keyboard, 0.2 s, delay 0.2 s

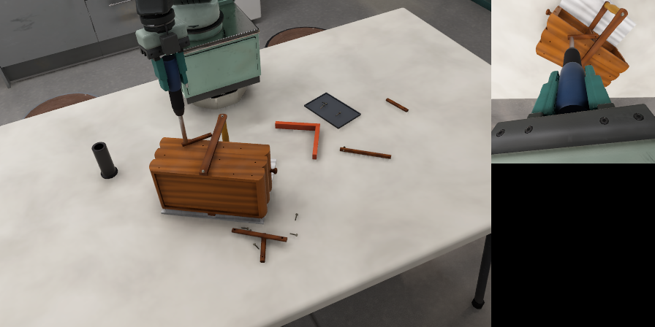R -204 582 855, 5 99 -14, 85 3 53, 35. Camera 920, -5 70 71, 100 8 0

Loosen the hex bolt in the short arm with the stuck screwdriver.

> x35
